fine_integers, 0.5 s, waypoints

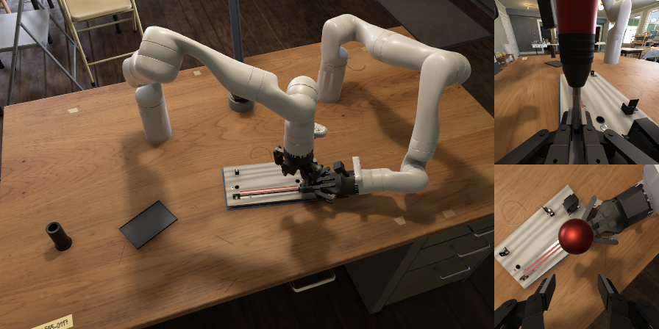R 506 1 175, -8 10 -99, 77 64 0, 62. L 470 66 46, -36 -91 -23, -93 36 0, 9. Camera 1155 -357 1109, -60 20 -77, 31 95 0
50572,117,17451,-12821,-27447,-844,6160,47003,6587,4625,10633,-15546,8394,923

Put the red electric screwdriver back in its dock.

46362,5019,16956,-13309,-28481,-75,6161,47004,6695,4639,10647,-15555,8371,0
